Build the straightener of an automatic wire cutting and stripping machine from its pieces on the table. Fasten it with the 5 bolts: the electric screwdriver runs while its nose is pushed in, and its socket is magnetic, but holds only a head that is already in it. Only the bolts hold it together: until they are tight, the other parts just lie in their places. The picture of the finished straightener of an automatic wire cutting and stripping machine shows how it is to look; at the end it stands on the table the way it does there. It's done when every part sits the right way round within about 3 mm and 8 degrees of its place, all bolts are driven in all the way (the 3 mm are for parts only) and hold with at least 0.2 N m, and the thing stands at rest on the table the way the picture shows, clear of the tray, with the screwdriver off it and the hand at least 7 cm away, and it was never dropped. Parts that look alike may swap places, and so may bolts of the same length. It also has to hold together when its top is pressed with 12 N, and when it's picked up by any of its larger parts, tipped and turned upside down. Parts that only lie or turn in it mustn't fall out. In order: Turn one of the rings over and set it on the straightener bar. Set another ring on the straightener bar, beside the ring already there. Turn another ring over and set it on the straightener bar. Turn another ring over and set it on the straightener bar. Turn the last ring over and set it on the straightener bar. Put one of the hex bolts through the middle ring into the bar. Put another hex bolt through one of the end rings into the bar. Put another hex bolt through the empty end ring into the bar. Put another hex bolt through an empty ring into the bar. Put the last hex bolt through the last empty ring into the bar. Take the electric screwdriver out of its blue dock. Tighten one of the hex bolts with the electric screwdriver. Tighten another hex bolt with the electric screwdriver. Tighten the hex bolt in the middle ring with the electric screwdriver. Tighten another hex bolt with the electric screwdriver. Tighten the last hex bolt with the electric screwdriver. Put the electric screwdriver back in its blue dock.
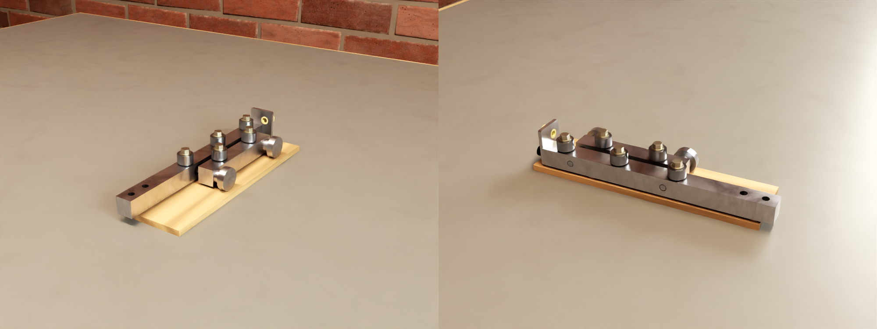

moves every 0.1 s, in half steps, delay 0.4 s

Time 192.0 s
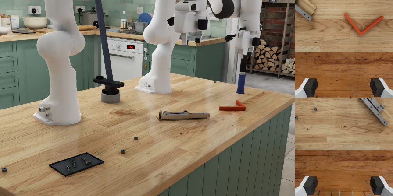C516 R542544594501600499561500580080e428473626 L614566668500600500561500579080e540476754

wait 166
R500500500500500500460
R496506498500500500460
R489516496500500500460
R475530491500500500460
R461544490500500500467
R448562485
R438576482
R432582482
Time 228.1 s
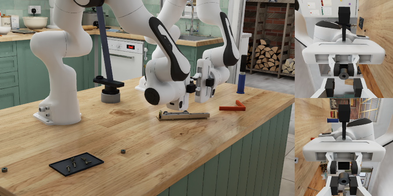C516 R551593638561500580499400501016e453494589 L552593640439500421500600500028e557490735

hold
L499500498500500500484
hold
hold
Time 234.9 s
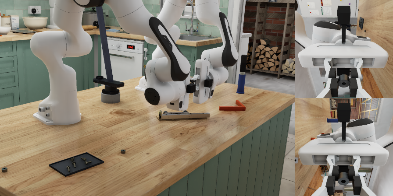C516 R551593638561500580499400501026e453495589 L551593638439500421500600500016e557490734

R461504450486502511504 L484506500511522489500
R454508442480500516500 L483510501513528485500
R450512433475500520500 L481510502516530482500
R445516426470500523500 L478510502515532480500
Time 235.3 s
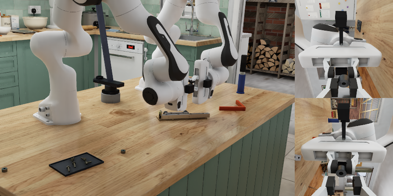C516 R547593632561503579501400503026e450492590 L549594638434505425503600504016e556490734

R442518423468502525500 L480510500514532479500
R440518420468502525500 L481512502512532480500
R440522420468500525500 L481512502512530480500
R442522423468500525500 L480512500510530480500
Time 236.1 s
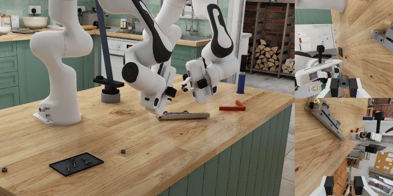C516 R526599604555548568530412538030e437479605 L541599639415535460531594515016e552490731

R444522422468502525500 L481512502504532476500
R441524424467502526500 L484512502504532476500
R439524426468500527500 L484510502502532476500
R439526426470500526500 L484510502500530477500
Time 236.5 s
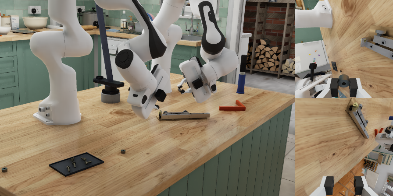C516 R512604586543574553546432557030e433476610 L537601640416552484551585509016e549490728

R440530423468502525500 L484510500500530477500
R442532423468502525500 L486512501497530477500
R448536427470500526500 L486514501494532477500
R452542436473500524500 L486514501494532477500
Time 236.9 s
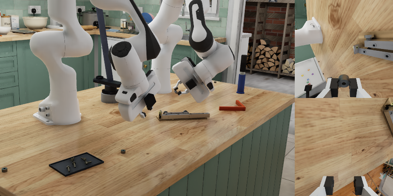C516 R501608572530588536556453568030e432476610 L534603640424564502564576499016e546491726

R460544445475502520500 L486514501494530477500
R467544457478502517500 L484514502493530478500
R477542470481500515500 L486514501491530479500
R484544480487500510500 L486514501491532479500
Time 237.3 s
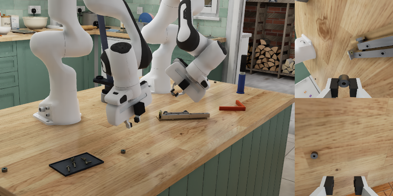C516 R488616555512598514563482575030e432478604 L531606640440578517575563478016e541491723

R491538489492500506500 L488514501488532479500
R496528495 L490516500487530480500
R503514498e505510486 L492518499487530480500
L490518497485530481500
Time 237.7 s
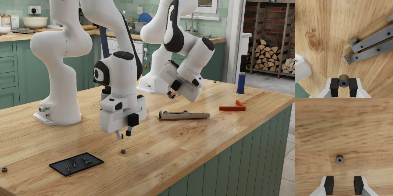C516 R483624548502600501565498576030e437482597 L528609641457587524576549458016e537491722

L492516499484530482500
L494516499482530484500
L494518499483530485500
L497520500482530486500
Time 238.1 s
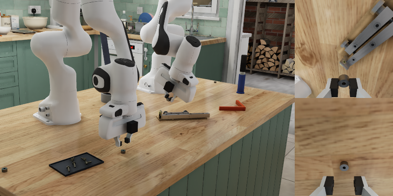C516 R482628547500600500565500576030e439485594 L526613641473594523571535439016e534490722

L497520500482530486500
L498518497480528488500
L499516496483524491500
L500516497488518494500
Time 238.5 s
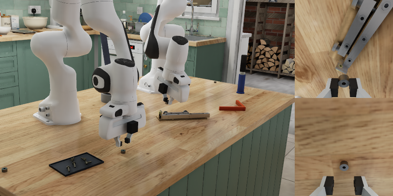C516 R482628547500600500565500576030e439485594 L525617640490599514557517419016e530489723

L500514500492512496500
L500512500
L500508500497502500500
hold
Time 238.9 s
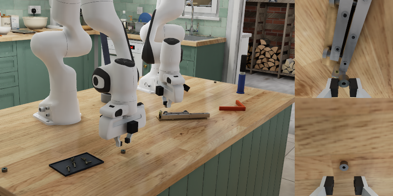C516 R482628547500600500565500576030e439485594 L525620640498600503543504410016e529489723

hold
hold
hold
hold
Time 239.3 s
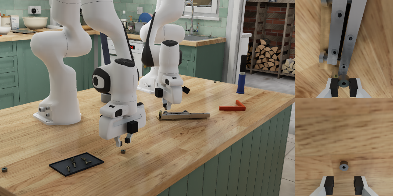C516 R482628547500600500565500576030e439485594 L525622640500600500539500408016e528490722

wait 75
L500506500
L502514499
L503522500
L500524500
L498522501
L500514500
L502508499
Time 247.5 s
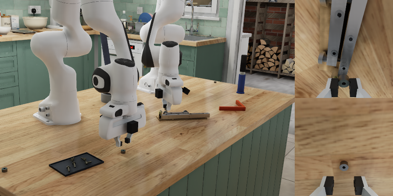C516 R482628547500600500565500576030e439485594 L525624640500600500539500408016e529491720

hold
L498502501
L498502501500500500515
L500502500500500500508
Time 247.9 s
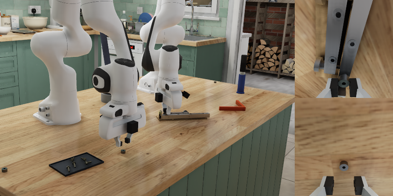C516 R482628547500600500565500576030e439485594 L525628640500600500539500408016e529493718

Le492500499
hold
hold
hold
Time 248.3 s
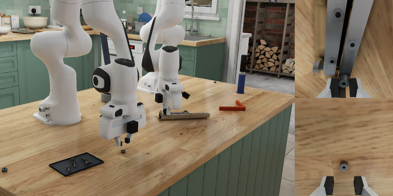C516 R482628547500600500565500576030e439485594 L525628640500600500539500408016e529493718

hold
hold
hold
hold
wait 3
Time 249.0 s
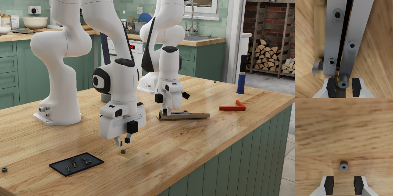C516 R482628547500600500565500576030e439485594 L525629640500600500539500408024e528493718

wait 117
R500502500
R500510500
R501520502
R500530503
R498532501
R497524500
R499514498
R502506499
